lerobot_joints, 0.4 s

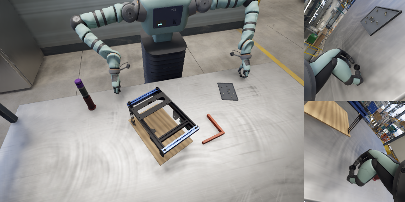R joints 23 91 -44 126 46 -61 100, 422 -385 43, 0 0 -100, 97 -26 0, 5, tips 15 25 91, 15 50 92, 6 36 59. L joints 31 96 -63 108 38 -24 75, 430 457 3, 0 0 -100, -100 0 0, 16, tips 14 -19 91, 14 -59 92, 6 -37 62. Torso joints 209. Base. Camera 1114 -291 744, -63 10 -77, 20 98 -4
{"right_j1.pos": 23.2, "right_j2.pos": 91.0, "right_j3.pos": -43.6, "right_j4.pos": 125.6, "right_j5.pos": 46.5, "right_j6.pos": -61.4, "right_j7.pos": 100.2, "right_grip.pos": 7, "right_thumb_x.pos": 14.6, "right_thumb_y.pos": 25.0, "right_thumb_z.pos": 90.7, "right_index_x.pos": 15.1, "right_index_y.pos": 49.6, "right_index_z.pos": 91.8, "right_middle_x.pos": 5.8, "right_middle_y.pos": 36.4, "right_middle_z.pos": 58.5, "left_j1.pos": 31.4, "left_j2.pos": 95.8, "left_j3.pos": -62.9, "left_j4.pos": 108.4, "left_j5.pos": 37.9, "left_j6.pos": -23.9, "left_j7.pos": 75.5, "left_grip.pos": 20, "left_thumb_x.pos": 14.3, "left_thumb_y.pos": -19.3, "left_thumb_z.pos": 90.7, "left_index_x.pos": 14.2, "left_index_y.pos": -59.3, "left_index_z.pos": 91.7, "left_middle_x.pos": 5.6, "left_middle_y.pos": -36.5, "left_middle_z.pos": 62.0, "t1.pos": 208.5, "forward.pos": 0.0, "left.pos": 0.0, "turn_left.pos": 0.0}

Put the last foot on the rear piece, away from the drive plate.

{"right_j1.pos": 23.2, "right_j2.pos": 91.0, "right_j3.pos": -43.6, "right_j4.pos": 125.6, "right_j5.pos": 46.5, "right_j6.pos": -61.4, "right_j7.pos": 100.1, "right_grip.pos": 4, "right_thumb_x.pos": 14.2, "right_thumb_y.pos": 26.1, "right_thumb_z.pos": 89.4, "right_index_x.pos": 15.1, "right_index_y.pos": 47.1, "right_index_z.pos": 90.8, "right_middle_x.pos": 5.7, "right_middle_y.pos": 36.4, "right_middle_z.pos": 59.1, "left_j1.pos": 31.1, "left_j2.pos": 95.2, "left_j3.pos": -62.8, "left_j4.pos": 107.9, "left_j5.pos": 37.5, "left_j6.pos": -23.8, "left_j7.pos": 75.5, "left_grip.pos": 20, "left_thumb_x.pos": 14.4, "left_thumb_y.pos": -19.1, "left_thumb_z.pos": 90.7, "left_index_x.pos": 14.2, "left_index_y.pos": -59.4, "left_index_z.pos": 91.7, "left_middle_x.pos": 5.6, "left_middle_y.pos": -36.5, "left_middle_z.pos": 61.3, "t1.pos": 208.5, "forward.pos": 0.0, "left.pos": 0.2, "turn_left.pos": 0.0}
